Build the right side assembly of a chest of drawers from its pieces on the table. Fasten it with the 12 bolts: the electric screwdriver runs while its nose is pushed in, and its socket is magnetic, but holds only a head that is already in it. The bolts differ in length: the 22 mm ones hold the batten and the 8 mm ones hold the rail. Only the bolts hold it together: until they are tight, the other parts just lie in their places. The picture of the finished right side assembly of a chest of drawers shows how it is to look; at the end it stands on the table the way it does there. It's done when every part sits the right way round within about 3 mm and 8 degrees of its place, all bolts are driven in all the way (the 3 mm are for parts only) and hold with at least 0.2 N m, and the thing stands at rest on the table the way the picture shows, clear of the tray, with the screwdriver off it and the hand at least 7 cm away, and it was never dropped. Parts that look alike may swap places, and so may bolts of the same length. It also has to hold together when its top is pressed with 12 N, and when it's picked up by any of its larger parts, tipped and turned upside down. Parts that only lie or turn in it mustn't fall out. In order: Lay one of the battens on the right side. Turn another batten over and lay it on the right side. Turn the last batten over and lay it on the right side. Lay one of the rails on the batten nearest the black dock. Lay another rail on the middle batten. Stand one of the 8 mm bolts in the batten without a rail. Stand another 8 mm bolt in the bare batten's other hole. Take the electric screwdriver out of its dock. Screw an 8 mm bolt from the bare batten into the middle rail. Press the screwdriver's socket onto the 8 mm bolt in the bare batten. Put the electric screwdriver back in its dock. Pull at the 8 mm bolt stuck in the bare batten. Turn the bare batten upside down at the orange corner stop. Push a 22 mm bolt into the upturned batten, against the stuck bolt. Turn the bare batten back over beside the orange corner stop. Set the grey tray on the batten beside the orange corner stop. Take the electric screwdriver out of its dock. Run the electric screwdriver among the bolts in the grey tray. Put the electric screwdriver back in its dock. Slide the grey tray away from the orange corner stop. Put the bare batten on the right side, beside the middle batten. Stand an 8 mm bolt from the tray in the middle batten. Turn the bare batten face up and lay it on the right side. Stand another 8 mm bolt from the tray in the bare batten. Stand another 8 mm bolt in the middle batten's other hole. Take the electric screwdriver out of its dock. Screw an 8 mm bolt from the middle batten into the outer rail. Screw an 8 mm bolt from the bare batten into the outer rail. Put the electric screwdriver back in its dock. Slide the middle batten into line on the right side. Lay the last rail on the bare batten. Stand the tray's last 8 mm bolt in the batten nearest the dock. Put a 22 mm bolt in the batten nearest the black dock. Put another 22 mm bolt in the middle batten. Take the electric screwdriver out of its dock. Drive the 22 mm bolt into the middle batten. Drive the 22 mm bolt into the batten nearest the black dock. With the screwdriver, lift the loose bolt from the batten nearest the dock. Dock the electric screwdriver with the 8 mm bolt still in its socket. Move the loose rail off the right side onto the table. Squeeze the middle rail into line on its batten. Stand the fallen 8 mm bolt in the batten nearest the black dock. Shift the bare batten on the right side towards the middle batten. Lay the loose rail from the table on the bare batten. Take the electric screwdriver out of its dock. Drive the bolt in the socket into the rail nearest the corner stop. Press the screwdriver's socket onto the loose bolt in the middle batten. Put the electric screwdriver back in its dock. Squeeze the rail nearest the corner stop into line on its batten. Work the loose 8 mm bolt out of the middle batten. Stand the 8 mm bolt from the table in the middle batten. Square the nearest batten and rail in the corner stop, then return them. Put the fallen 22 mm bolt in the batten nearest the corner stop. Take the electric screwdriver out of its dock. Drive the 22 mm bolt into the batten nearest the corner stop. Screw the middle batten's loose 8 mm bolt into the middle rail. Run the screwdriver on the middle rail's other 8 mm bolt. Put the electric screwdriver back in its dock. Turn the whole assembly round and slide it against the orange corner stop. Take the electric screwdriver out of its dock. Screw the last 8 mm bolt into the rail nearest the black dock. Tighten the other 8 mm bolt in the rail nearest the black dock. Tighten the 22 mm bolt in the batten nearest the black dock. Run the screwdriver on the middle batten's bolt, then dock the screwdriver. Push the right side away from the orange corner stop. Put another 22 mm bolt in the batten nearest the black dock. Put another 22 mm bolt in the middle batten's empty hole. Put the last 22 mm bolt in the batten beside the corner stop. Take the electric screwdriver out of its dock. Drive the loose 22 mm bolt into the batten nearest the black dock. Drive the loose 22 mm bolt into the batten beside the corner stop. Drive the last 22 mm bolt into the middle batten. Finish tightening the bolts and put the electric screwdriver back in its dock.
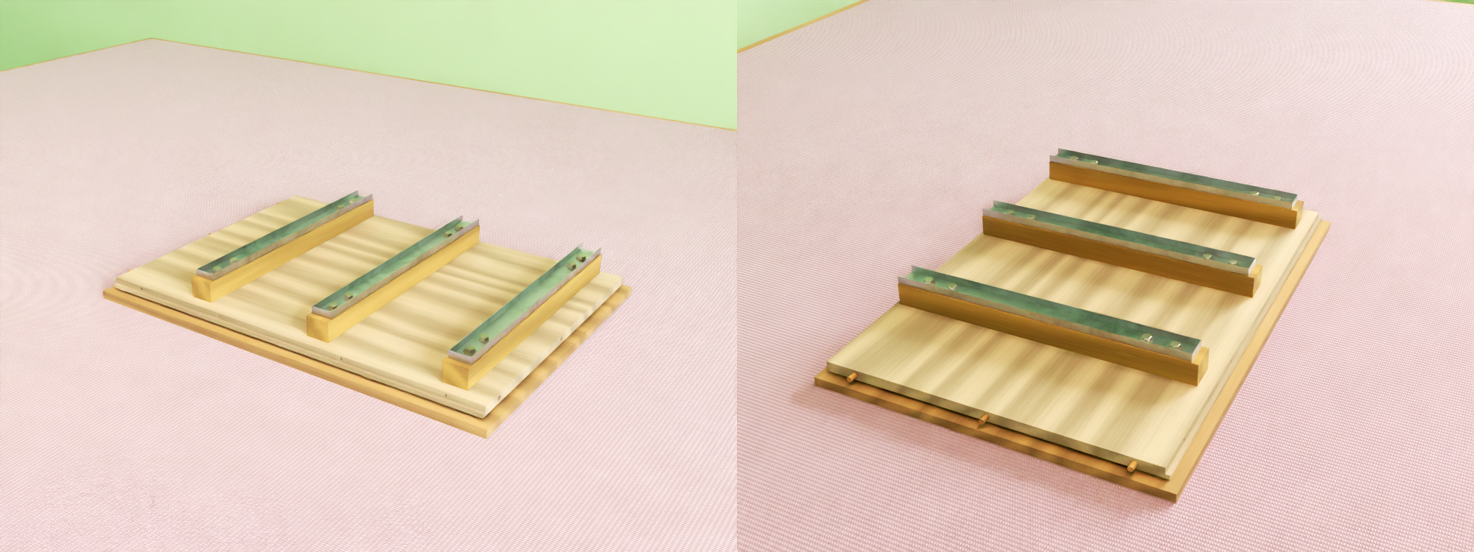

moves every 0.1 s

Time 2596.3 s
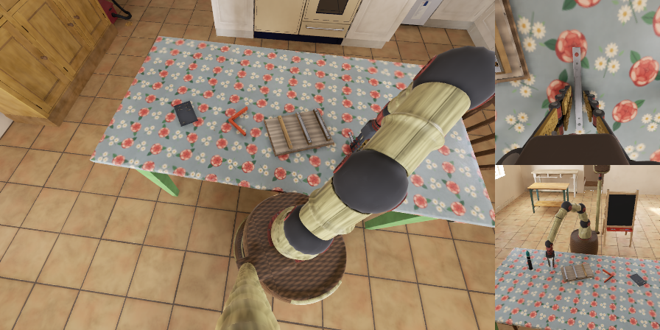C566 R637711368501600500599499513026e590563317

hold
hold
R499498499
hold
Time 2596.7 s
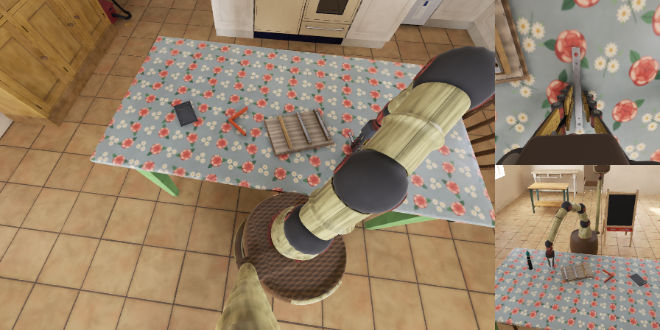C566 R637711368501600500599499513016e590563317

hold
hold
hold
hold
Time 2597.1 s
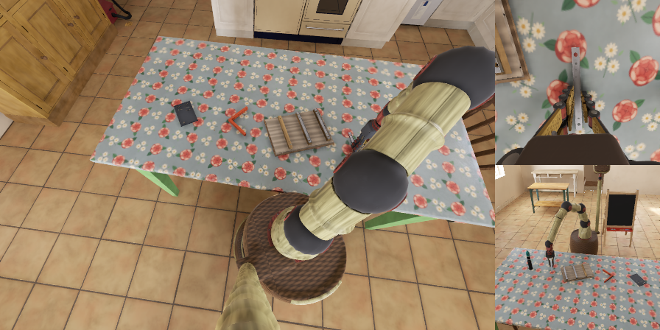C566 R637711368501600500599499513014e590563317

hold
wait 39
R500495499
R500491498
R500482498
